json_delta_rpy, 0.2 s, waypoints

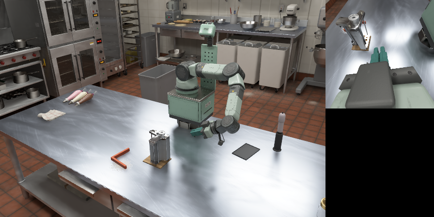R 353 229 165, 8 -89 -45, -98 -16 15, 6. Camera 1507 891 947, -72 -54 -43, -59 81 -4

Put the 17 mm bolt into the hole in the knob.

{"arm": {"position": {"x": 26.8, "y": -31.3, "z": 19.3}, "rotation": {"roll": -8.6, "pitch": -3.1, "yaw": 1.7}, "grip": 0.00}}
